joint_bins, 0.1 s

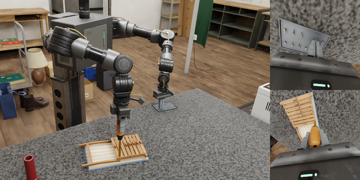R joints 113 40 -129 87 -67 18 -92, 568 -394 199, 0 -1 -100, 73 -68 1, 31. L joints 85 20 -116 89 -63 -5 -52, 519 176 15, 0 0 -100, -52 -85 0, 2. Torso joints 732. Base. Camera 1045 -1163 829, -43 79 -44, 87 50 5

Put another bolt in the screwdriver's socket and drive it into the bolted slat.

128 128 128 128 128 128 127 0 128 128 128 128 128 128 128 8 128 128 128 128
